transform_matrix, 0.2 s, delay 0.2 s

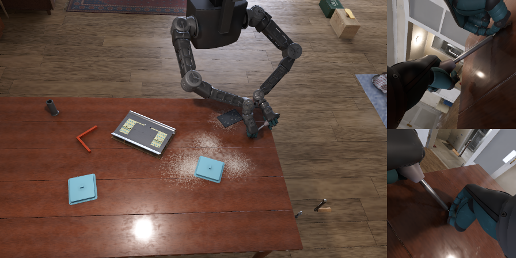R 599 30 -5, 1 0 -100, 100 7 1, 0, tips 17 41 106, 20 50 107, 7 45 63, -10 43 55. L 609 188 22, 57 36 -74, -82 26 -51, 0, tips 36 -63 103, 19 -35 72, 6 -34 71, -9 -31 65. Base. Camera 1379 -784 1419, -53 28 -80, 37 93 8
right matrix: -0.070 0.998 0.005 0.599 0.998 0.070 0.004 0.030 0.004 0.006 -1.000 -0.005; gripper: 0.000; thumb: 0.017 0.041 0.106; index: 0.020 0.050 0.107; middle: 0.007 0.045 0.063; ring: -0.010 0.043 0.055
left matrix: -0.008 -0.821 0.571 0.609 -0.894 0.262 0.364 0.188 -0.448 -0.507 -0.736 0.022; gripper: 0.000; thumb: 0.036 -0.063 0.103; index: 0.019 -0.035 0.072; middle: 0.006 -0.034 0.071; ring: -0.009 -0.031 0.065
base: 0.000 0.000 0.000

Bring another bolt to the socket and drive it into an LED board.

right matrix: -0.070 0.998 0.003 0.598 0.998 0.070 0.002 0.030 0.002 0.003 -1.000 -0.008; thumb: 0.021 0.061 0.092; index: 0.023 0.032 0.093; middle: 0.006 0.045 0.063
left matrix: -0.007 -0.821 0.570 0.609 -0.886 0.269 0.377 0.188 -0.463 -0.503 -0.730 0.024; thumb: 0.035 -0.064 0.102; index: 0.021 -0.045 0.057; middle: 0.005 -0.046 0.059; ring: -0.011 -0.043 0.051
